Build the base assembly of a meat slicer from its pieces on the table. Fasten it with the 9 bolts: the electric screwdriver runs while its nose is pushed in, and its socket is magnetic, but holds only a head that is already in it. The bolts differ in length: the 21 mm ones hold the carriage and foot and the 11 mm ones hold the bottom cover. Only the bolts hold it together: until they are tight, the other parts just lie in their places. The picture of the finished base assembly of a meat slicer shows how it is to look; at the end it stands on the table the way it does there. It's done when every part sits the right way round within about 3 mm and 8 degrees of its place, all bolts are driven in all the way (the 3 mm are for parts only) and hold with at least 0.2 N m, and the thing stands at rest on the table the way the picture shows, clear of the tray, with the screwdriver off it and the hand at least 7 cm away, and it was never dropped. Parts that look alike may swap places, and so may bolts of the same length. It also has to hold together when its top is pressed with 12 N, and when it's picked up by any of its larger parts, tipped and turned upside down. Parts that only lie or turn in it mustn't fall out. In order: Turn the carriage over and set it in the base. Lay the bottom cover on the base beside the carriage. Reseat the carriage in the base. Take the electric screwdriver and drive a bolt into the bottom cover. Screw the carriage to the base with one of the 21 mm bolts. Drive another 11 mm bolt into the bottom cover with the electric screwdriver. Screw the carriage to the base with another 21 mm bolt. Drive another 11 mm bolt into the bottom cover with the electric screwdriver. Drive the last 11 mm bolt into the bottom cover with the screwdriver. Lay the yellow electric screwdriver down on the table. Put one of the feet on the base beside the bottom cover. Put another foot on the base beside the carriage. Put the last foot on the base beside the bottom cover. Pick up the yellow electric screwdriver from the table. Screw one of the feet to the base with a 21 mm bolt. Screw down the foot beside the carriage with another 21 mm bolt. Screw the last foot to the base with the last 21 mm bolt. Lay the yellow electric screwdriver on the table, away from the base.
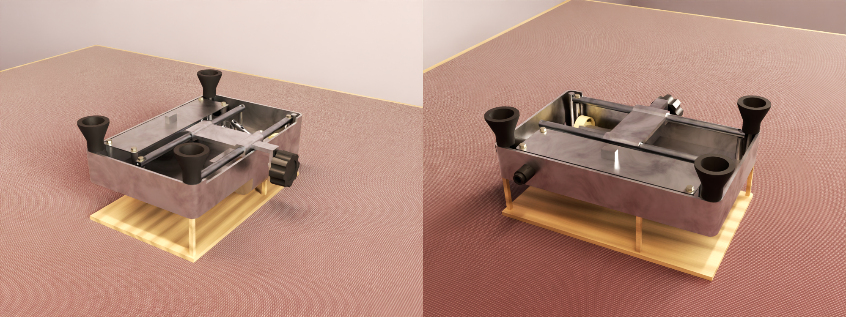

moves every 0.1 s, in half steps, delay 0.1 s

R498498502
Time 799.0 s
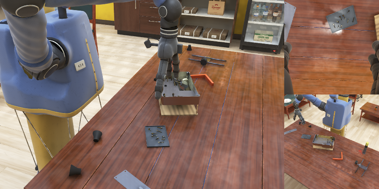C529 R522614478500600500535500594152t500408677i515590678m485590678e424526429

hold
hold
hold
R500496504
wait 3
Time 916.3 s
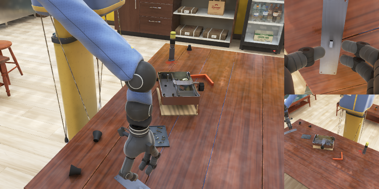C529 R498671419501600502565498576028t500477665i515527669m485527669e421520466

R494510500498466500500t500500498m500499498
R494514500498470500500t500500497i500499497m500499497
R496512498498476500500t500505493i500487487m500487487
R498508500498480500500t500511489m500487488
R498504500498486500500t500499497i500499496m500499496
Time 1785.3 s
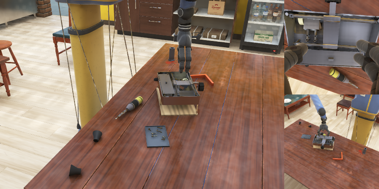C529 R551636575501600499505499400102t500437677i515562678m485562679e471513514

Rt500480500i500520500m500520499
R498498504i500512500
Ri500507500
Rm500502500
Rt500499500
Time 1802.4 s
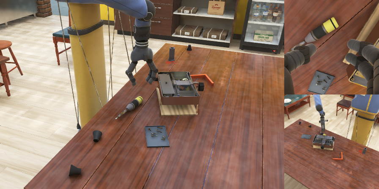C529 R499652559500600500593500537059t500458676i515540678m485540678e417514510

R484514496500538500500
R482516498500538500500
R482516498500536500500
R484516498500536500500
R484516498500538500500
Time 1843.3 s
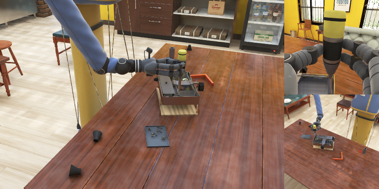C529 R543624542600501506506499400030t500474676i515528678m485528677e413527513

hold
hold
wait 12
R500500504
R500504504
R498506502e500514500
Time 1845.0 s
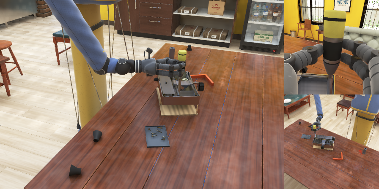C529 R543624542600501506506499400030t500474676i515528678m485527677e413527513

R498502502
R498494504m500483495e504498500
hold
hold
hold
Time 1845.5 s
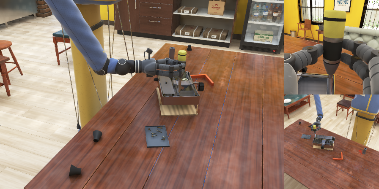C529 R543625542600501506506499400030t500474676i515528678m485528677e414527513

hold
hold
hold
hold
hold
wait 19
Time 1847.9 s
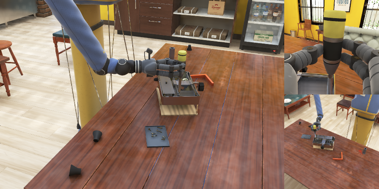C529 R543625542600501506506499400030t500474676i515528678m485528677e414528513

hold
hold
hold
hold
hold
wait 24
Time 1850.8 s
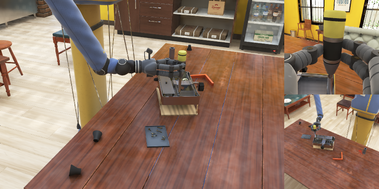C529 R543625542600501506506499400030t500474676i515528678m485528677e414528513

hold
hold
hold
hold
hold
hold
hold
hold
hold
hold
hold
hold
hold
hold
hold
hold
hold
hold
Rm500483494
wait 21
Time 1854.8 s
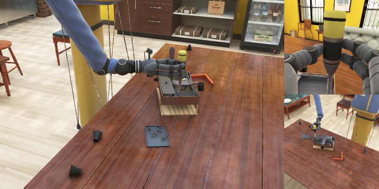C529 R543625542600501506506499400030t500474676i515528678m485528677e414528513

hold
hold
hold
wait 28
R500492502
R500490502
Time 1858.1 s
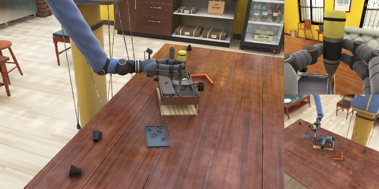C529 R543625542600501506506499400030t500474676i515528678m485528677e414528513

hold
R498494504
hold
hold
hold
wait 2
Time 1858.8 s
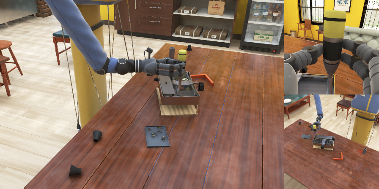C529 R543624542600501506506499400030t500474676i515528678m485527677e414527512

hold
R498496504
R496494506
R496494508
R498494508
hold
R498496504
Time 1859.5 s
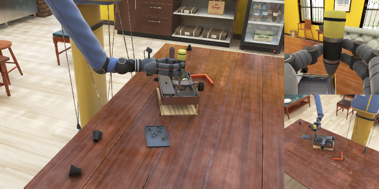C529 R543624543600501506506499400030t500474676i515528678m485527677e413527512

R498496504
hold
hold
hold
hold
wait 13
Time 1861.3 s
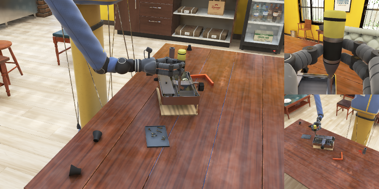C529 R543624543600501506506499400030t500474676i515528678m485527677e413527513

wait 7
Ri500482495
hold
hold
Rt500519493
hold
hold
R500496502
hold
hold
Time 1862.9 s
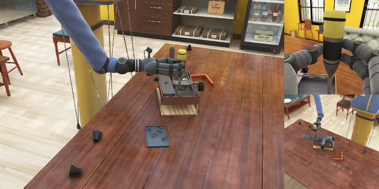C529 R543624543600501506506499400030t500474676i515527678m485527677e413527513

hold
hold
hold
hold
hold
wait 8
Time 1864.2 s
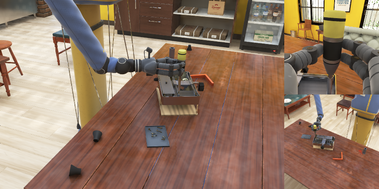C529 R543624543600501506506499400030t500474676i515527678m485527677e413527512

hold
hold
hold
hold
hold
hold
Rm500483495
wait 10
Ri500482494
hold
hold
hold
hold
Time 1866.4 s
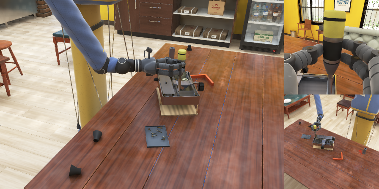C529 R543624543600501506506499400030t500474676i515527678m485527677e413527512

hold
hold
hold
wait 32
R498498502
R498504502
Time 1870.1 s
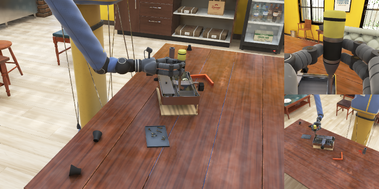C529 R543624543600501506506499400030t500474676i515527678m485527677e413527512

R500508502e502516500
R500512502
R496492502e502496500
R498480502
hold
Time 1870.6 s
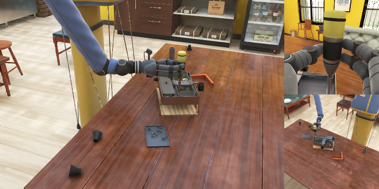C529 R543624543600500506506499400030t500474676i515527678m485527677e414529513

hold
hold
hold
hold
hold
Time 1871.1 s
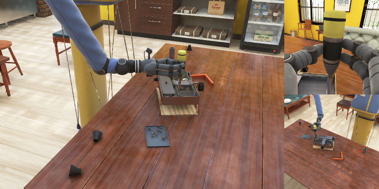C529 R543625543600501506506499400030t500474676i515527678m485527677e414528512

hold
hold
hold
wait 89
R498494504
Rm500484495
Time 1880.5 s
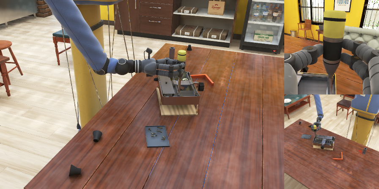C529 R543625543600501506506499400030t500474676i515527678m485527677e414528512

R498494502
hold
hold
hold
hold
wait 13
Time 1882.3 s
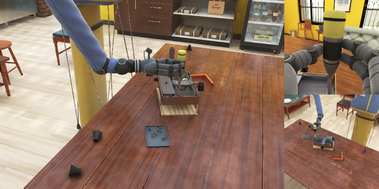C529 R543624543600501506506499400030t500474676i515527678m485527677e414528512

hold
hold
hold
hold
hold
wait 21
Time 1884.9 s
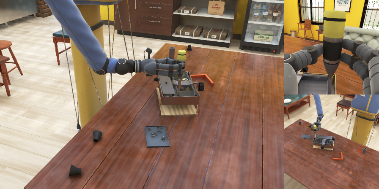C529 R543624543600501506506499400030t500474676i515527678m485527677e414528512

hold
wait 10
R500494504
R500494506
hold
hold
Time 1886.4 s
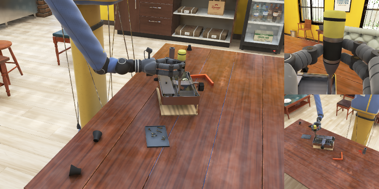C529 R543624543600501506506499400030t500474676i515527678m485527677e414528512

hold
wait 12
Rt500518494
hold
hold
Rt500519493
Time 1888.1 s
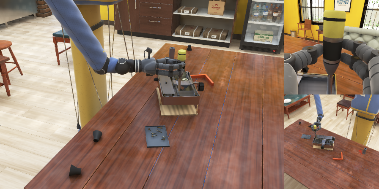C529 R543624543600501506506499400031t500474676i515527678m485527677e414528512

hold
hold
hold
hold
hold
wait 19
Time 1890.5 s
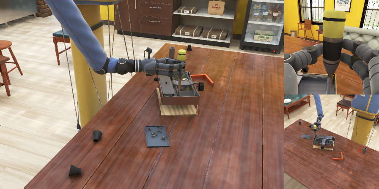C529 R543624543600501506506499400031t500474676i515527678m485527677e414528512

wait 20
R498496502
hold
hold
R498496504
hold
hold
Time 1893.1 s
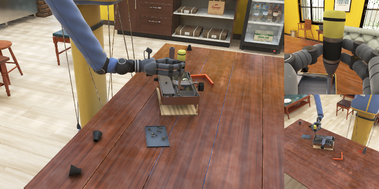C529 R543624543600501506506499400031t500474676i515527678m485527677e414528512

hold
hold
hold
hold
hold
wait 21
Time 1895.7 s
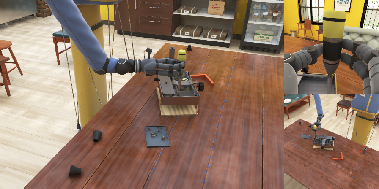C529 R543624543600501506506499400031t500474676i515527678m485527677e414528512

hold
hold
hold
hold
hold
Rt500520492
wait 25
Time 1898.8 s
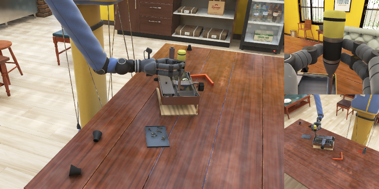C529 R543624543600501506506499400031t500474676i515527678m485527677e414528512

hold
hold
hold
R498496502
hold
R498496502
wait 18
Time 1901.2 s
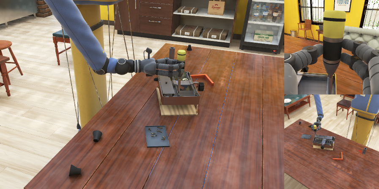C529 R543625543600501506506499400031t500474676i515527678m485527677e414528512

hold
hold
hold
hold
hold
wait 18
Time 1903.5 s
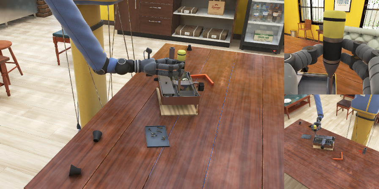C529 R543625543600501506506499400031t500474676i515527678m485527677e414528512

hold
hold
hold
hold
hold
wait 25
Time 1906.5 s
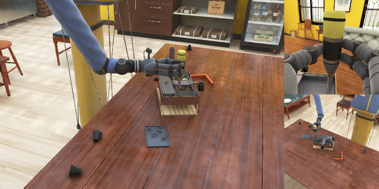C529 R543625543600501506506499400031t500474676i515527678m485527677e414528512

hold
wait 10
R498496502
R498500502
R498506502
R500510502e500518502
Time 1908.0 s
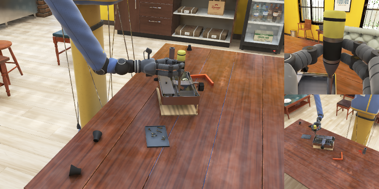C529 R542625543600501506506499400031t500474676i515527678m485527677e414528513

R500512504
R498510504
R498504502e498512498
hold
R498494504e504498502
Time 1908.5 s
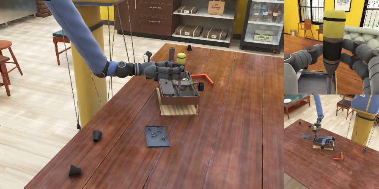C529 R543628543600500506506499400031t500474676i515527678m485527677e414532513

hold
hold
hold
hold
hold
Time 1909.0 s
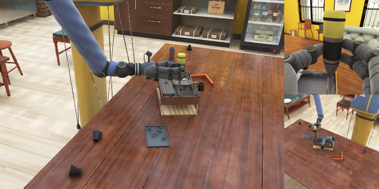C529 R543628543600501506506499400031t500474676i515527678m485527677e415531513

hold
hold
hold
hold
Ri500483495
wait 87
Rt500520492
hold
hold
Rm500485496
hold
hold
Rm500484495
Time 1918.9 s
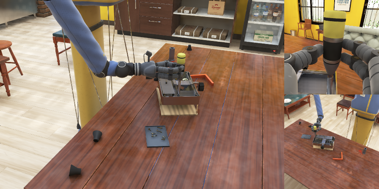C529 R543628543600501506506499400031t500474676i515528678m485528678e415531513

hold
hold
hold
hold
hold
hold
hold
R498498502
hold
hold
hold
hold
hold
hold
hold
hold
hold
hold
Ri500482494
hold
hold
hold
hold
hold
hold
hold
hold
hold
hold
hold
hold
hold
hold
hold
hold
Rt500519493
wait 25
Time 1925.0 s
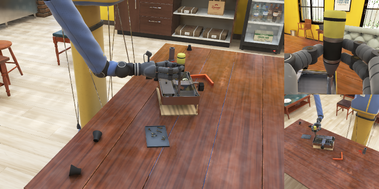C529 R542628543600500506506499400031t500474676i515528678m485528678e415531513

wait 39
Rm500483495
hold
hold
hold
hold
hold
hold
hold
hold
hold
hold
hold
hold
hold
hold
R500500504
R500504504
R500504504
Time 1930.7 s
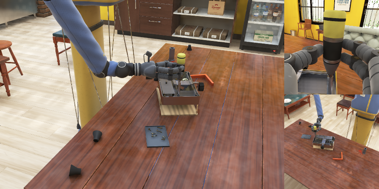C529 R543629543600500506506499400030t500474676i515528678m485528678e415531513

hold
R500502502
hold
R498498502
R498494504
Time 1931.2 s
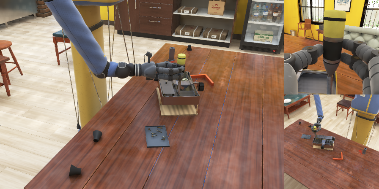C529 R543629543600500506506499400030t500474676i515528678m485528678e415532513

R498494504
hold
R498496502
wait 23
Rm500483494
hold
hold
hold
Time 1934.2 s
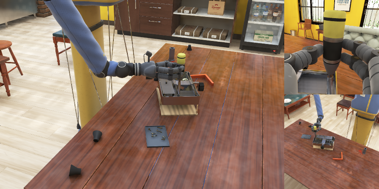C529 R543628543600501506506499400030t500474676i515527678m485527678e415531513

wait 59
R498502504
R498506504
hold
R500502502
hold
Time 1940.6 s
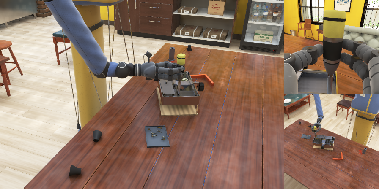C529 R542629543600500506506499400030t500474676i515527678m485527677e415532513

hold
hold
hold
hold
R498500504
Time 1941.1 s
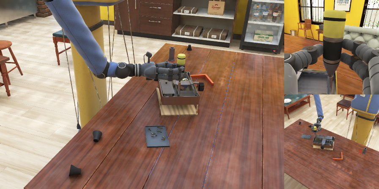C529 R543629543600500506506499400030t500474676i515527678m485527677e415532513

R498498504
R498496502
hold
hold
hold
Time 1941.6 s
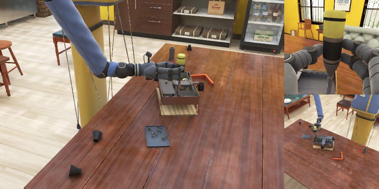C529 R543629543600500506506499400030t500474676i515527678m485527677e415532513

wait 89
R500500504
R500502504
hold
hold
R498500502
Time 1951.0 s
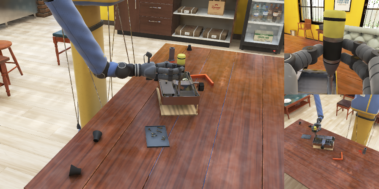C529 R543629543600500506506499400030t500474676i515527678m485527677e415532513

R498502502
hold
hold
hold
hold
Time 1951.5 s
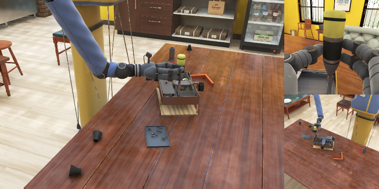C529 R543630543600500506506499400030t500474676i515527678m485527677e415532513

R498502504
hold
hold
hold
R500502504
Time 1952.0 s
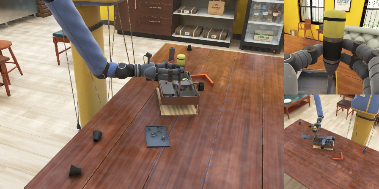C529 R542630543600500506506499400030t500474676i515527678m485527677e415533513

hold
hold
hold
hold
R498502504
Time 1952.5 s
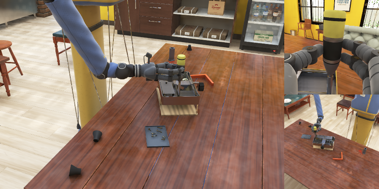C529 R543630543600500506506499400030t500474676i515527678m485527677e416533513

hold
hold
hold
R500502504
hold
